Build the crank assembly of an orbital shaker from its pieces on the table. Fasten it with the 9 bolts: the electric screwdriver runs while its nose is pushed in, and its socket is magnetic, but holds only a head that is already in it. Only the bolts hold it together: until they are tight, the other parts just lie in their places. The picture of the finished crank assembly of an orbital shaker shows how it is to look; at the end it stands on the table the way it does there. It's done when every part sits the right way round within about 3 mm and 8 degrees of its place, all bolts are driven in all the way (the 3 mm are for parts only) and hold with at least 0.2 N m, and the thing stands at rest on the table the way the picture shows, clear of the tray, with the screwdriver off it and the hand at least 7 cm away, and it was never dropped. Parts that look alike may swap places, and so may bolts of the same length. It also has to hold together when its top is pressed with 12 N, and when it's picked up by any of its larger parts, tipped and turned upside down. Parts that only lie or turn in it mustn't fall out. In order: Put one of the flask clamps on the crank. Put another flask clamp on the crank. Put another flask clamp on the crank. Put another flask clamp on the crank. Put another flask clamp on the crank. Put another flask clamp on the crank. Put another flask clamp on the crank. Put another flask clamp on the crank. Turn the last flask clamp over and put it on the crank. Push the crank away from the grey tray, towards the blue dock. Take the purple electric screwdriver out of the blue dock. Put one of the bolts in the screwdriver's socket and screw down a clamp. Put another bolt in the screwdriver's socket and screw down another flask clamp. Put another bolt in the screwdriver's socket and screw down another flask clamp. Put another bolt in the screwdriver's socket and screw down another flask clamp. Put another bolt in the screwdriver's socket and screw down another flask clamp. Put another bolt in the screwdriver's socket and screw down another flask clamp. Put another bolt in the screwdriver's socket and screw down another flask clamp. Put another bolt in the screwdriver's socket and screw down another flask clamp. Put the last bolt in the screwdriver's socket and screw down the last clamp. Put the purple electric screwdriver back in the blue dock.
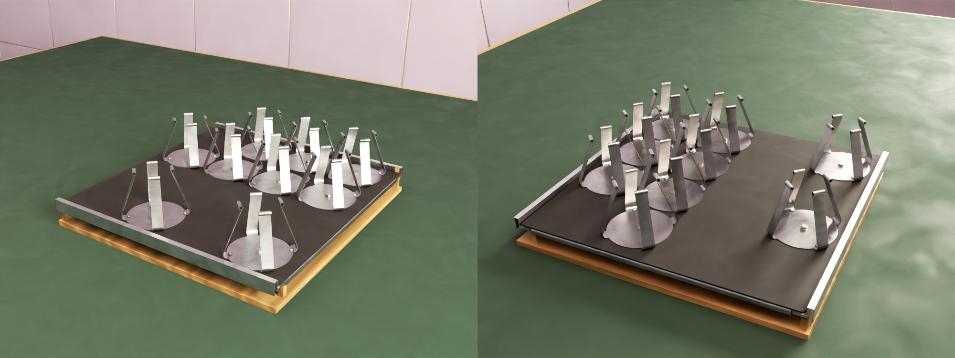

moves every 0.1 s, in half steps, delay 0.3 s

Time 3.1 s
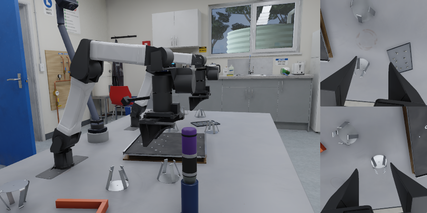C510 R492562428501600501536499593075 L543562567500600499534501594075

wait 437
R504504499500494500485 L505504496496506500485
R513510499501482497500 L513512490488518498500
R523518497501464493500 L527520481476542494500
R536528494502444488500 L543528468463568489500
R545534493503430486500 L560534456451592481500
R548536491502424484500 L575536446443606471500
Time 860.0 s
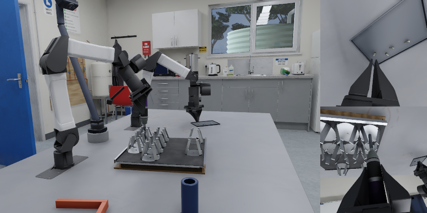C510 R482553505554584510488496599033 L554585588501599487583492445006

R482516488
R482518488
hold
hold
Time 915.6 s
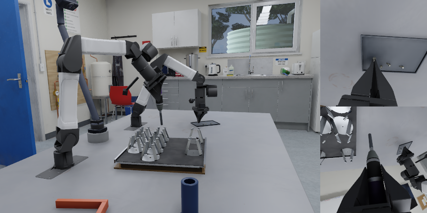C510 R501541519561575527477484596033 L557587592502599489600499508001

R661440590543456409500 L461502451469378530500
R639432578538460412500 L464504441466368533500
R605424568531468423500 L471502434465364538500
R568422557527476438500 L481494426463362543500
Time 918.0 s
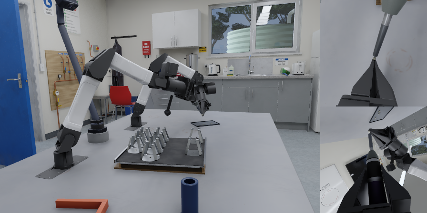C510 R540543543572520566436482575033 L556568561509576435413537532001

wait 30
L499492498
L503490501
L502488499
L499486496
L493488494
L493488494
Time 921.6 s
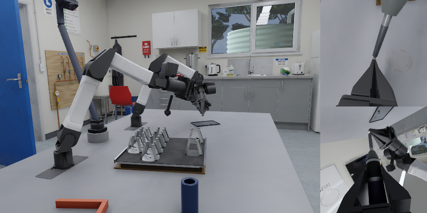C510 R540542543572520566436482575033 L556568561509576435412537531001

hold
hold
hold
hold
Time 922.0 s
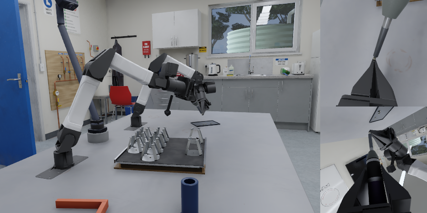C510 R540542543572520566436482575033 L556567561509575435413537531001

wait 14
L495492493
L495490493
L494488491
R508462510 L493488492
R506466510507496486500 L491486493495500504500
R506470509506496489500 L490484491491500506500
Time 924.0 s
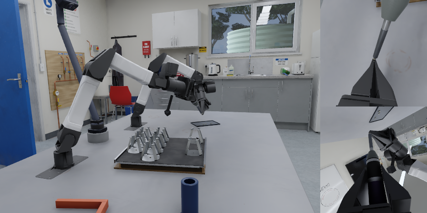C510 R540542543572520566436482575033 L556566560509575435413537531001

R503476507504496490500 L488482487490500506500
R500480506503496490500 L487480484488502507500
R500484506501492491500 L484476483489506511500
R500484506498490490500 L484474481490508513500
R498486505497488488500 L482476481491512514500
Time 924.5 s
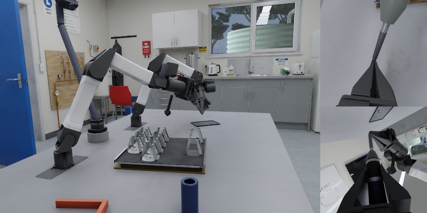C510 R540542543572520566436482575033 L555566560508575435412537531001

R496490506496488489500 L478478483493514516500
R494492507496486489500 L477482486494514517500
R497490508496488489500 L478484489495512515500
L478484487
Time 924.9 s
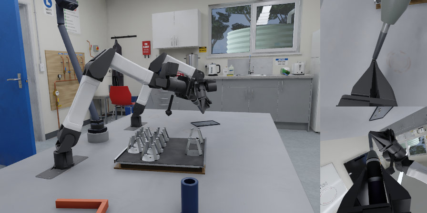C510 R541542542572519567434485574033 L556565559506576435413535534001

R497486508501492491500 L481488490496506510500
R499476509504494490500 L486496497499504507500
R501472508506494489500 L490498497500502504500
L490498497
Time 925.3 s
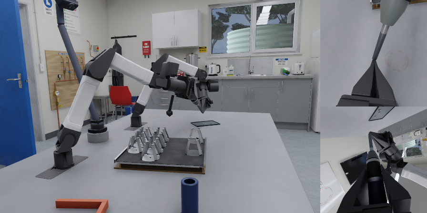C510 R540542543570519569432489572033 L556564559500577437413532538000

R503470507 L492498497
hold
hold
hold
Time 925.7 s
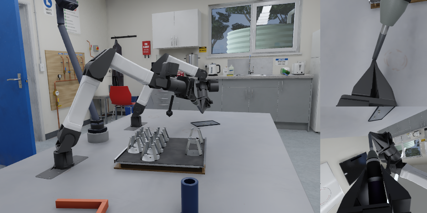C510 R540542542569519570431489572033 L555565559500578438413531539000

hold
L492496497497502503500
hold
hold
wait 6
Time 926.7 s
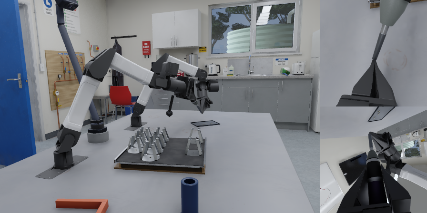C510 R540542542569519570431489571033 L555565560499578438413530540000

hold
hold
hold
hold
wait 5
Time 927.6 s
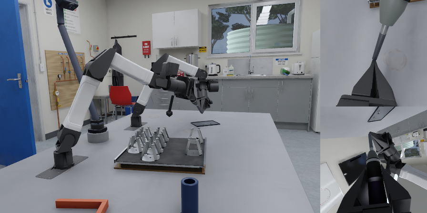C510 R540542542569519570431489571033 L555565560499579438413530540000

hold
hold
hold
hold
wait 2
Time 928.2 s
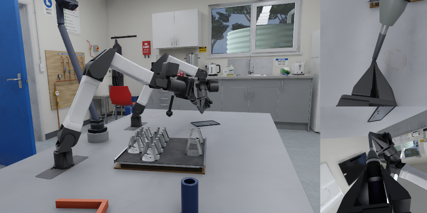C510 R540542543569519570430489571033 L555565560499579438413530540000

hold
hold
hold
hold
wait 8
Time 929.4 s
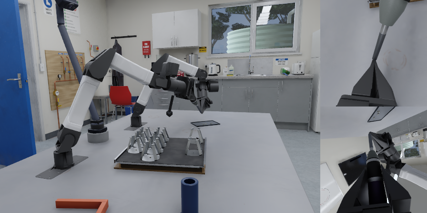C510 R540542543569519570430489571033 L555565560499579438413530540000

hold
hold
hold
hold
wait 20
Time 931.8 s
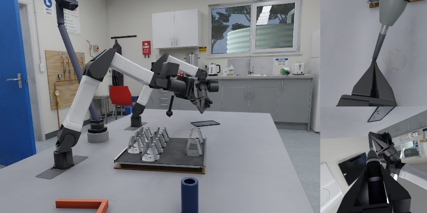C510 R540542543568519571430489571033 L555565560499579438413530540000

hold
hold
hold
hold
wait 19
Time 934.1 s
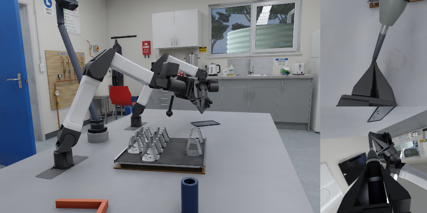C510 R540542543568519571430489571033 L555565560499579438413530540000

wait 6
L496494495497500503516
hold
hold
L498496494
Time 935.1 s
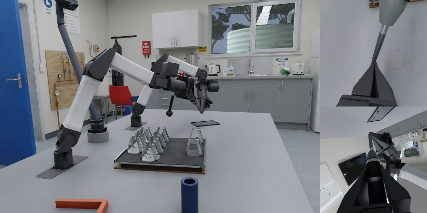C510 R540542543568519571430489571033 L555565560499579438413530540000

hold
L500498496
L503500501
R504468505 L509508507499500498500
R503466503506500489500 L515516516501500497500
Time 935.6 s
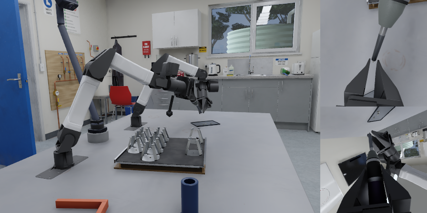C510 R540542543568519571430489571033 L554565559498578438413530540016

R499460496 L520522522502500495500
R497452486507502491500 L521518526
R491440471504508494500 L516500524
R485436452501514502500 L511474517503502497500
R477448421492524518500 L506442509502502499500
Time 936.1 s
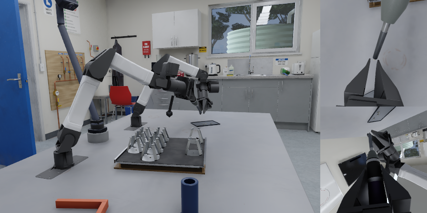C510 R540542542568519570430489571033 L556566561499578438413529539016

R466466393486534534500 L499422503501502502500
R452484375478542548500 L494418502503506501500
R436498368475546555500 L491432510508516499496
R419506367472546559500 L491476525521536487500
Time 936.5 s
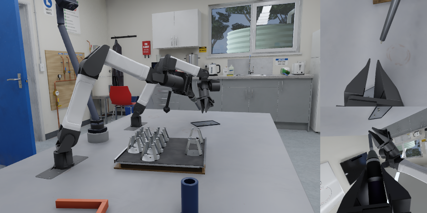C510 R537536537571521568433489574033 L559564564502579438414533539016

R405512366470546559500 L492530544533558476500
R393512362469544558500 L495576562548582464500
R387508362470540553500 L502604579555602454500
R380506367470538549500 L511616597560616450500
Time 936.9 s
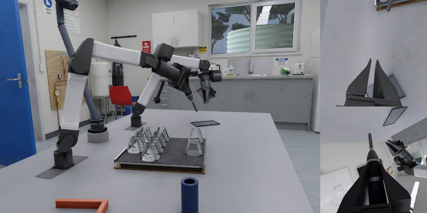C510 R531532520575542551451485586033 L562552564504580440418537543012

R377504377470536544500 L519618613563624453500
R380504393473532539500 L535612624565628457500
R395508411477528533500 L545600622562624462500
R423520432482522525500 L542584606555608469500
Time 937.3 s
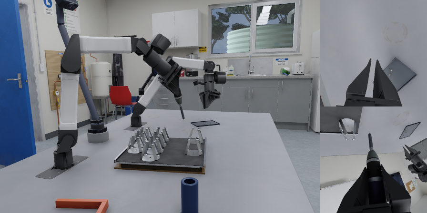C510 R517532501570565530471488595033 L562563571498590457447536577012

R453534452488518513500 L535564583543584478500
R478548472 L525544557529556486500
R497552486 L520526535517534489500
R513542495 L514514518510518492500
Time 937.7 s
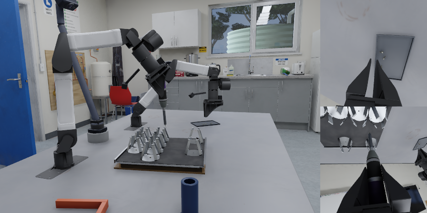C510 R501533488559579513485495599033 L566578586499599484502516599012

R524530501
R529516503
R529506503 L508498503
R527496504
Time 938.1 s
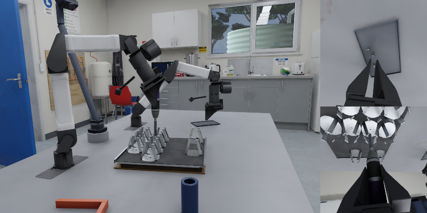C510 R495543484552585507489499599033 L568583592501600495524504597012

hold
hold
hold
hold
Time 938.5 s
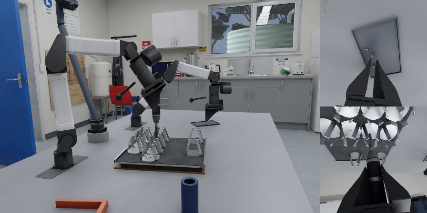C510 R496547484554584507489499599033 L568584592502600496525504597012

hold
hold
hold
hold
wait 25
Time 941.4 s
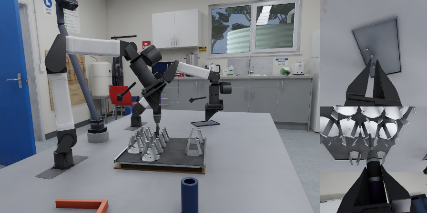C510 R497547484555583507489498599033 L568584592502600496526503597012

hold
hold
hold
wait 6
R517490504
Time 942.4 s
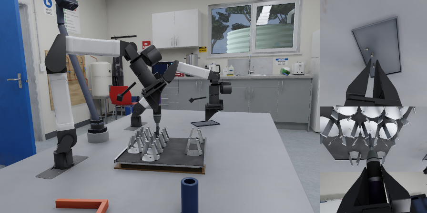C510 R497547484555583507489498599033 L568584592502600496526503597012

R516494507
R516496509
R516498509
R518500508
R519500505
R520498503
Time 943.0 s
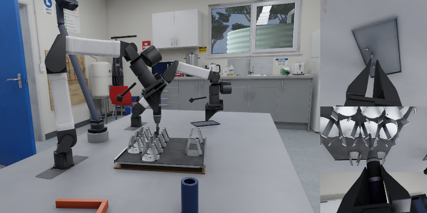C510 R496548485554584507489498599033 L568584592502600496526503597012

hold
hold
hold
hold
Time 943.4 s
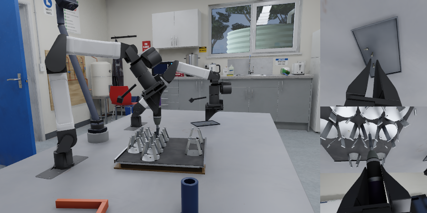C510 R497549485554584507489498599033 L568584592502600496526503597012

hold
hold
hold
hold
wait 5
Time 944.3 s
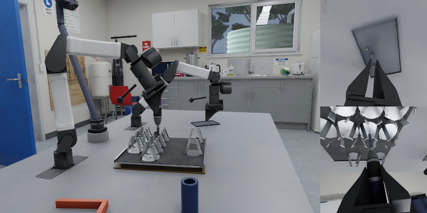C510 R497549485555583507489498599033 L568584592502600496526503597012

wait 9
R516494502
R516498502
R516502502
R516504502
R518502501
R518500501
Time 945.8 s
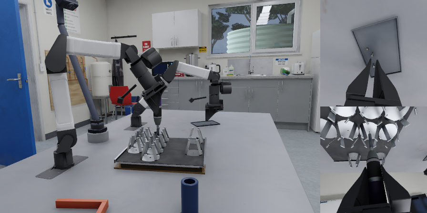C510 R497550485555583507489498599033 L568584592502600496526503597012

hold
hold
hold
hold
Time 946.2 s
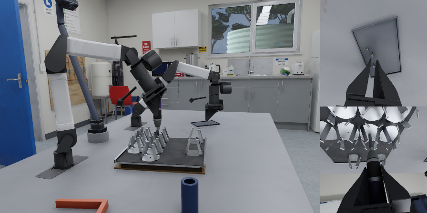C510 R497552485555583507490498599033 L568584592502600496526503597012

R517492504
hold
hold
R518492501
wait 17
R516494502501502493500
R511498500500502496500
R504504500499502498500
R496510500499502503500
R488516496496502506500
R483518494497502508500
R480520493496502510500
R479518491
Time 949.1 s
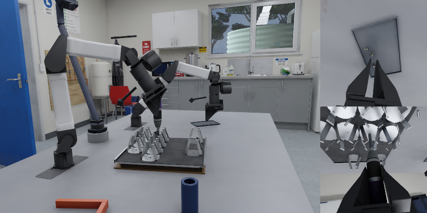C510 R497552485555583507489498599033 L568584592502600496526503597012

R480518493
hold
R479516491
hold
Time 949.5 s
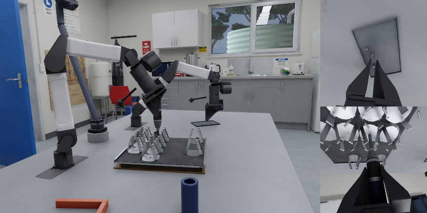C510 R496553485555583507489499599033 L568584592502600496526503597012

hold
hold
hold
hold
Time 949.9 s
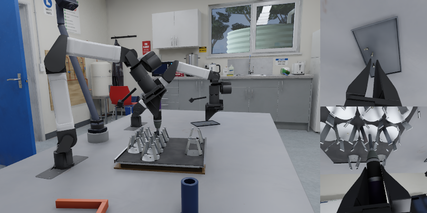C510 R496553485555583507490499599033 L568584592502600496526503597012

R482516492
hold
R481518490
hold
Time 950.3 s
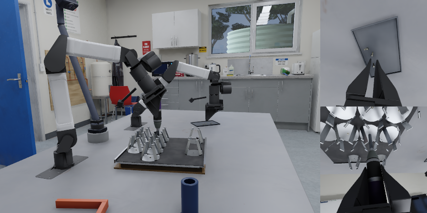C510 R496553485555583507490499599033 L568584592502600496526503597012

hold
hold
R480514493
hold
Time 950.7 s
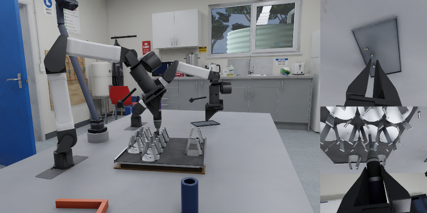C510 R496553485555583507490499599033 L568584592502600496526503597012

hold
hold
R480516493
hold
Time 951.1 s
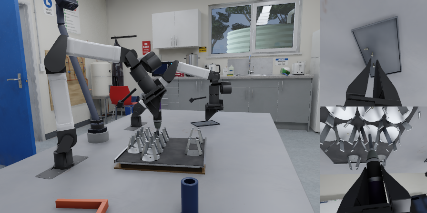C510 R496553485555583507490499599033 L568584592502600496526503597012

hold
hold
R481516490
hold
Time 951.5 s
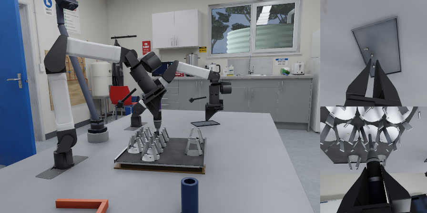C510 R496553485555583507490499599033 L568584592502600496526503597012

R479516491
hold
R480516493
R482516492496502512500
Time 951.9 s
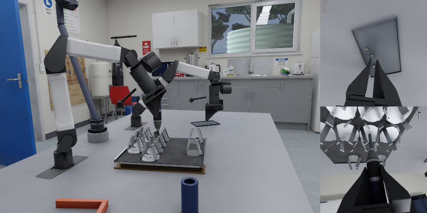C510 R496554485555583507489499599033 L568584592502600496526503597012

R481516490
hold
hold
hold
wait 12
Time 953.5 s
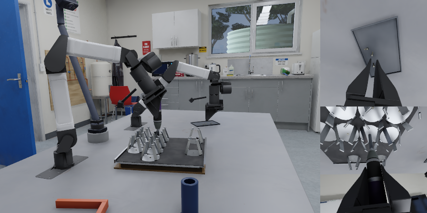C510 R497554485554584507489499599033 L568584592502600496526503597012

hold
hold
hold
hold
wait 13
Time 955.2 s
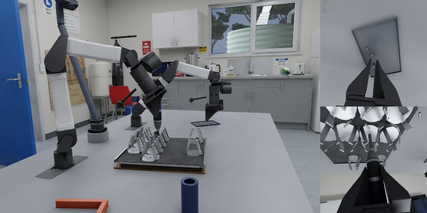C510 R497554485554584507490499599033 L568584592502600496526503597012

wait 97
R484510493497502508500 L503504501
R491504493497502503500 L499512498
R499498496498504501500 L499520496
R506490500500504496500 L500522494
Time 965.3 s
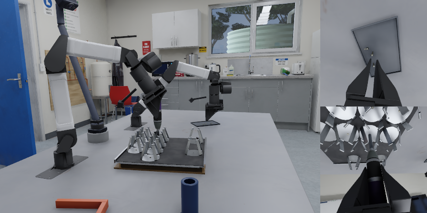C510 R497554485554584507490499599033 L568584592503600496526503597012

R512484502501504493500 L504516494
R517480504503504490500 L507508497
R516476502503502490500
R513472501503500492500
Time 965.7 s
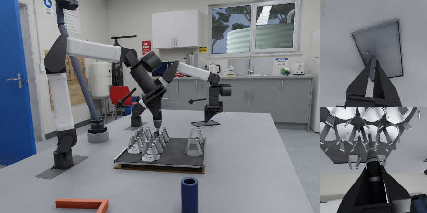C510 R497553485555583507490499599033 L567587592501600496526504596012

R512464502502498495500
R507456501503496497500
R501448502
R496440500
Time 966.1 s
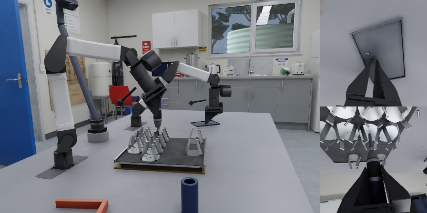C510 R497551485556583507490498599033 L568588591502600496527503596012

R496432500
R497430499
R497440499
R493454499
